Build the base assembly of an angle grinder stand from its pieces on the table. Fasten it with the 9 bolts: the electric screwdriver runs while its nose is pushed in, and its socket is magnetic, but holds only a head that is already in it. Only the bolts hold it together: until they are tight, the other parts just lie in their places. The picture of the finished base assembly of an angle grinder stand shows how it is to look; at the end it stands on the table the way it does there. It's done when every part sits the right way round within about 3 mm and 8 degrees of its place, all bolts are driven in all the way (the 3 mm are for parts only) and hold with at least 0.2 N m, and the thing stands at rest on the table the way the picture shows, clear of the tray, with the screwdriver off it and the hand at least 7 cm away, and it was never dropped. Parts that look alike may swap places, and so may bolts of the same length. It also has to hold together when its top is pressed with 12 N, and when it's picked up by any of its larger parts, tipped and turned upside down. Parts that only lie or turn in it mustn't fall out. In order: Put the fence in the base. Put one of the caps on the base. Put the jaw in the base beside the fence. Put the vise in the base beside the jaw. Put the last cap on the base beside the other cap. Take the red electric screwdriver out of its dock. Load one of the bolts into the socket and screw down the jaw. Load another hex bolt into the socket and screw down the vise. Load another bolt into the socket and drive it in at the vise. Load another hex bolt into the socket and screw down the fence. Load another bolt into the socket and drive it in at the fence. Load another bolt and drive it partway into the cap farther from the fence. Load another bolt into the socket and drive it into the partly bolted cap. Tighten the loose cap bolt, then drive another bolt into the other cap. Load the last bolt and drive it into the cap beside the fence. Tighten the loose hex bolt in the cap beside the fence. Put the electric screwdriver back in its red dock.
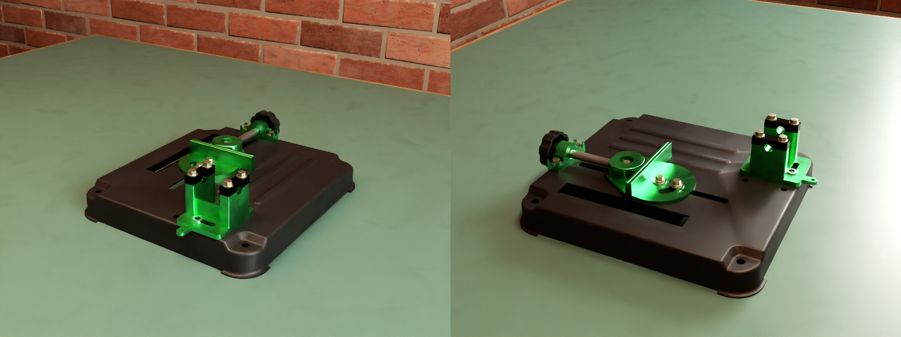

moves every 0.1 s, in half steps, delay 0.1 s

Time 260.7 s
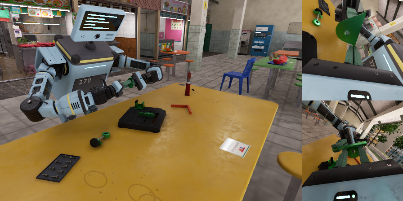C520 R468574517559488579550429451032e361593457 L459581525419518445450430551012e508572633

hold
L502500501
L508498506
L516496513
L527494520e498506521
L538492525
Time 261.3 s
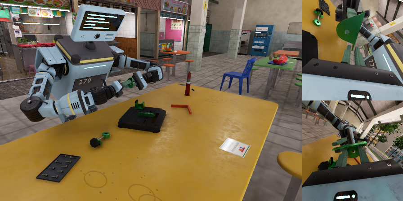C520 R468574517559488579550429451032e361593456 L461580527419518445450430551013e508573635

L535492523
L521494516
L509498508
hold
hold
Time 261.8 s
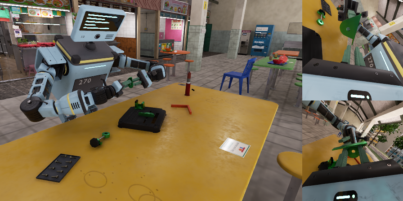C520 R468574517559488579550429451032e361593456 L468579532419518445450430551013e507572639

hold
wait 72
R503504499498502503500e499484494 L499496504
R508510498494502508500 L498490513
R517520497489502517500 L495480530
R523530494483502525500 L491470547
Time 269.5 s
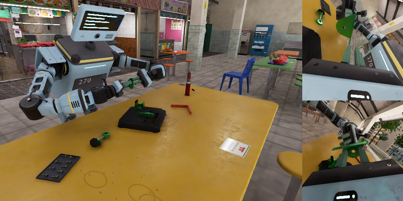C520 R469576517561493579553430453032e361591455 L467578534419518445450430551013e507572640

R528536490476502532500 L490458563
R532544488472504539500 L487454570
R534548484470506542500 L487458563
R535548480470506542500 L491466549
R535548480470504542500 L495476533
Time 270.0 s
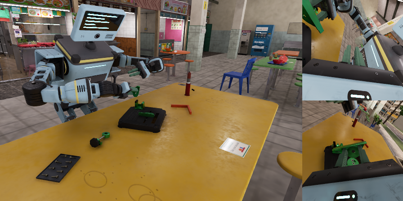C520 R479589513558536573576444468032e373566451 L464566551419518444450430551013e504565658

R534546482468504541500e567414518 L497486519
R531546482468506541500 L499494509
R529546481470506542500 L499498504
R529544481470506542500
R529544481468504541500
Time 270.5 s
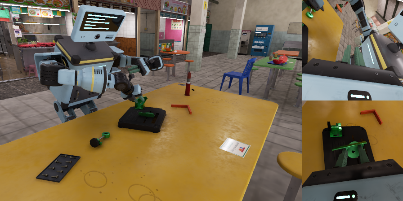C520 R487602508538575554592470477032e393548460 L463564554419518445450430551013e503565661

R529542481468504541500
R527542482471506541500
R523542484475504534500
R517540489481502526500
R511536495486502517500
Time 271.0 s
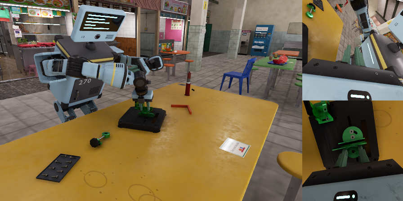C520 R494613503510594532597497477032e413547479 L464564554419518445450430551013e503565661

R507528497491502511500
R503520499497500505500
R502514501
R500508500
R500504500
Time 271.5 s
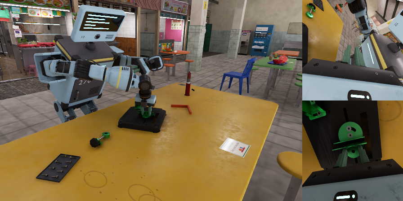C520 R495618503506596528597501477032e417550483 L464564554419518445450430551013e503565661

R500502500
R500502500
hold
R500502500
hold
hold
